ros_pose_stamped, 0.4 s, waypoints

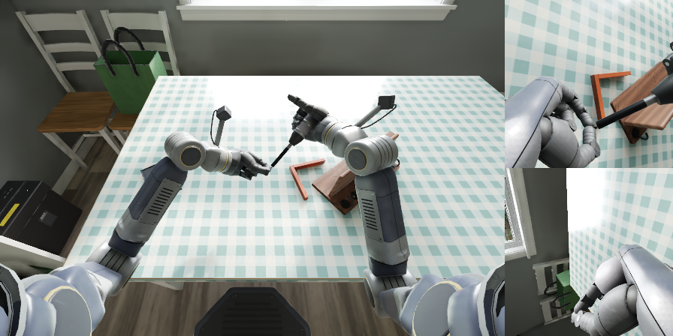R 565 -106 270, 62 75 22, 60 -28 -75, 0, tips 15 22 124, 21 27 114, 6 39 74, -10 38 73, -22 37 72. L 437 -51 143, -25 -89 -37, -79 -3 61, 0, tips 18 -38 106, 19 -51 108, 7 -44 66, -10 -41 59, -22 -41 54. Base. Head 0 53. Camera 108 0 597, 60 0 -80, 0 -100 0
right_pose: {position: {x: 0.5655, y: -0.1060, z: 0.2700}, orientation: {x: -0.626, y: -0.003, z: -0.501, w: 0.598}}
right_gripper: {position: 0.0000}
right_thumb: {thumb_x: 0.0153, thumb_y: 0.0217, thumb_z: 0.1239}
right_index: {index_x: 0.0211, index_y: 0.0269, index_z: 0.1139}
right_middle: {middle_x: 0.0065, middle_y: 0.0392, middle_z: 0.0741}
right_ring: {ring_x: -0.0097, ring_y: 0.0379, ring_z: 0.0734}
right_little: {little_x: -0.0219, little_y: 0.0367, little_z: 0.0722}
left_pose: {position: {x: 0.4373, y: -0.0509, z: 0.1426}, orientation: {x: 0.699, y: -0.441, z: 0.159, w: 0.539}}
left_gripper: {position: 0.0000}
left_thumb: {thumb_x: 0.0176, thumb_y: -0.0384, thumb_z: 0.1060}
left_index: {index_x: 0.0191, index_y: -0.0512, index_z: 0.1079}
left_middle: {middle_x: 0.0065, middle_y: -0.0440, middle_z: 0.0662}
left_ring: {ring_x: -0.0097, ring_y: -0.0415, ring_z: 0.0592}
left_little: {little_x: -0.0215, little_y: -0.0406, little_z: 0.0539}
base: {forward: 0.0000, left: 0.0000, turn_left: 0.000}
head: {pan: 0.000, tilt: 0.925}

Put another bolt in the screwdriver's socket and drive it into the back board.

right_pose: {position: {x: 0.5648, y: -0.1056, z: 0.2681}, orientation: {x: -0.628, y: -0.002, z: -0.499, w: 0.597}}
right_thumb: {thumb_x: 0.0237, thumb_y: 0.0485, thumb_z: 0.1161}
right_index: {index_x: 0.0243, index_y: 0.0120, index_z: 0.1000}
right_middle: {middle_x: 0.0065, middle_y: 0.0402, middle_z: 0.0698}
right_ring: {ring_x: -0.0099, ring_y: 0.0401, ring_z: 0.0663}
right_little: {little_x: -0.0211, little_y: 0.0393, little_z: 0.0596}
left_pose: {position: {x: 0.4373, y: -0.0509, z: 0.1427}, orientation: {x: 0.699, y: -0.441, z: 0.159, w: 0.539}}
left_thumb: {thumb_x: 0.0178, thumb_y: -0.0410, thumb_z: 0.1045}
left_index: {index_x: 0.0192, index_y: -0.0491, index_z: 0.1067}
left_middle: {middle_x: 0.0065, middle_y: -0.0440, middle_z: 0.0661}
left_ring: {ring_x: -0.0097, ring_y: -0.0416, ring_z: 0.0590}
left_little: {little_x: -0.0209, little_y: -0.0402, little_z: 0.0542}
